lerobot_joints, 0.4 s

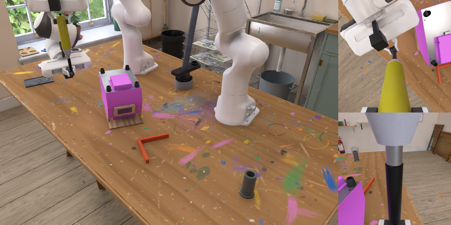R joints 8 16 5 131 105 68 32, 579 -83 234, 20 97 -16, 98 -21 0, 1. L joints 15 27 36 69 -16 88 -82, 580 -73 449, 0 0 -100, -76 65 0, 34. Camera 1031 974 735, -58 -61 -54, -73 69 0
{"right_j1.pos": 8.1, "right_j2.pos": 15.6, "right_j3.pos": 4.9, "right_j4.pos": 131.1, "right_j5.pos": 105.4, "right_j6.pos": 67.9, "right_j7.pos": 32.1, "right_grip.pos": 1, "left_j1.pos": 14.7, "left_j2.pos": 26.8, "left_j3.pos": 35.5, "left_j4.pos": 69.2, "left_j5.pos": -15.7, "left_j6.pos": 88.4, "left_j7.pos": -82.4, "left_grip.pos": 42}

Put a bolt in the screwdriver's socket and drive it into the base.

{"right_j1.pos": 8.1, "right_j2.pos": 15.6, "right_j3.pos": 4.9, "right_j4.pos": 131.1, "right_j5.pos": 105.4, "right_j6.pos": 68.0, "right_j7.pos": 32.2, "right_grip.pos": 0, "left_j1.pos": 15.8, "left_j2.pos": 26.5, "left_j3.pos": 33.6, "left_j4.pos": 69.1, "left_j5.pos": -14.1, "left_j6.pos": 88.3, "left_j7.pos": -69.6, "left_grip.pos": 0}
